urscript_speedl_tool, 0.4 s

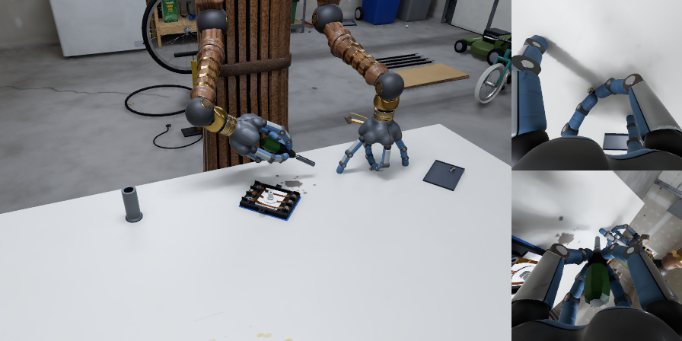R 88 635 1060, 84 52 15, 53 -83 -14, 26, tips 0 -23 178, 24 -1 178, 0 23 178, -21 0 179. L 398 733 1128, 0 100 0, -20 0 98, 2, tips 0 11 163, 116 2 176, 0 -12 163, -116 1 176. Base. Camera 745, 0 56 83, 100 -1 0

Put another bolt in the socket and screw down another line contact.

speedl(in_tool([0.000, 0.000, 0.000, 0.00, 0.00, 0.00]), a=5) # right
rq_move(241) # right
set_thumb([0.000, 0.000, 0.000]) # right
set_index([0.000, 0.000, 0.000]) # right
set_middle([0.000, 0.000, 0.000]) # right
set_ring([0.000, 0.000, 0.000]) # right
speedl(in_tool([0.000, 0.000, 0.000, 0.00, 0.00, 0.00]), a=5) # left
rq_move(244) # left
set_thumb([0.000, 0.009, 0.000]) # left
set_index([0.006, -0.002, -0.003]) # left
set_middle([0.000, -0.005, 0.000]) # left
set_ring([-0.005, -0.002, -0.002]) # left
set_base([0.000, 0.000, 0.000])
